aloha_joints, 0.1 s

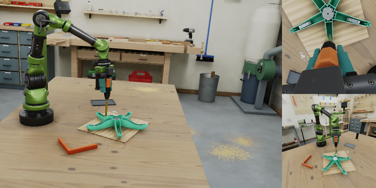R joints 48 6 60 115 -32 66 38, 355 32 186, 13 -9 -99, -60 -80 0, 36. Camera 527 -1404 626, 1 95 -30, 100 2 7
[0.834, 0.104, 1.045, 2.011, -0.562, 1.152, 0.659, 0.38]

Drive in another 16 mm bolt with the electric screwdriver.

[0.850, 0.068, 1.044, 1.980, -0.534, 1.205, 0.596, 0.27]
